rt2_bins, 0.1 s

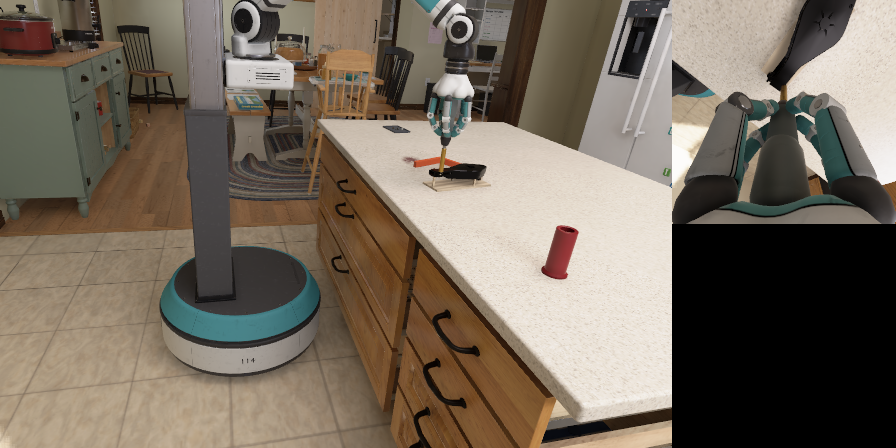R 535 -420 929, 1 -2 -100, -7 -100 2, 24, tips 0 -24 146, 20 -11 146, 15 12 146, -5 16 145, -19 0 145. Base. Camera -65 -1516 1184, 25 88 -41, 97 -24 6

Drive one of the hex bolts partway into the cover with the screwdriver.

0 128 128 128 128 128 128 242 128 128 128 128 128 128 128 128 128 128 128 128 128 128 128 128 128 128
